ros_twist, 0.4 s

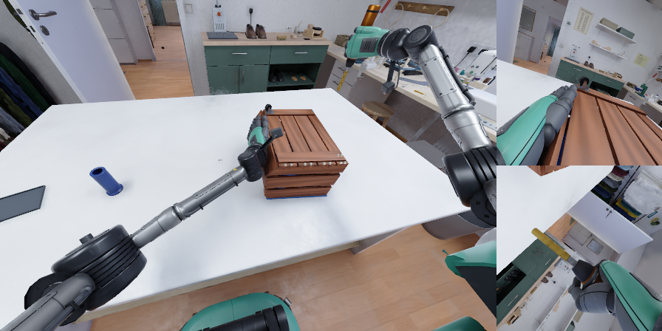R 745 -540 1114, 87 -49 -12, 47 87 -14, 0, tips 34 64 102, 20 39 66, 6 38 66, -10 34 62, -22 32 59. L 602 -241 875, 36 -82 -46, -93 -29 -20, 28, tips 51 -105 74, 27 -144 96, 4 -154 102, -18 -145 98, -40 -123 85. Base. Head -14 37. Camera 162 -19 1244, 65 -19 -74, -23 -97 4

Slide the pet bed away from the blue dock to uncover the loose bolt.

right_twist: {linear: {x: 0.000, y: 0.000, z: 0.000}, angular: {x: 0.00, y: 0.00, z: 0.00}}
right_gripper: {position: 0.000}
right_thumb: {thumb_x: 0.000, thumb_y: 0.000, thumb_z: 0.000}
right_index: {index_x: 0.000, index_y: 0.000, index_z: 0.000}
right_middle: {middle_x: 0.000, middle_y: 0.000, middle_z: 0.000}
right_ring: {ring_x: 0.000, ring_y: 0.000, ring_z: 0.000}
right_little: {little_x: 0.000, little_y: 0.000, little_z: 0.000}
left_twist: {linear: {x: 0.003, y: 0.029, z: 0.012}, angular: {x: 0.00, y: 0.00, z: 0.00}}
left_gripper: {position: 0.028}
left_thumb: {thumb_x: 0.000, thumb_y: 0.000, thumb_z: 0.000}
left_index: {index_x: 0.000, index_y: 0.000, index_z: 0.000}
left_middle: {middle_x: 0.000, middle_y: 0.000, middle_z: 0.000}
left_ring: {ring_x: 0.000, ring_y: 0.000, ring_z: 0.000}
left_little: {little_x: 0.000, little_y: 0.000, little_z: 0.000}
cmd_vel: {linear: {x: 0.000, y: 0.000}, angular: {z: -0.003}}
head: {pan: 0.00, tilt: 0.00}
